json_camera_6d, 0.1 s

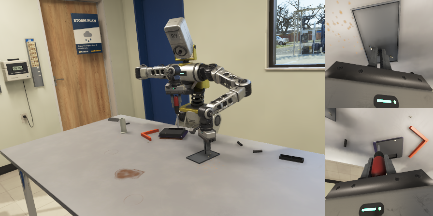R 86 -15 1497, 9 97 23, -95 1 30, 30. L 231 225 1279, 8 97 23, -26 -20 95, 9. Base. Camera 549, -9 -97 -23
{"right": {"position": [0.086, -0.015, 1.497], "rotation": [-0.290, 0.242, -0.926, -0.953, 0.013, 0.302], "gripper": 0.030}, "left": {"position": [0.231, 0.225, 1.279], "rotation": [-0.963, 0.138, -0.231, -0.256, -0.198, 0.946], "gripper": 0.009}, "base": [0.000, 0.000, 0.000]}

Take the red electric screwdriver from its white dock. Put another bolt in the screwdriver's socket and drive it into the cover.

{"right": {"position": [0.083, -0.034, 1.493], "rotation": [-0.290, 0.242, -0.926, -0.953, 0.013, 0.302], "gripper": 0.020}, "left": {"position": [0.231, 0.229, 1.280], "rotation": [-0.963, 0.138, -0.232, -0.257, -0.198, 0.946], "gripper": 0.010}, "base": [0.000, 0.000, 0.000]}
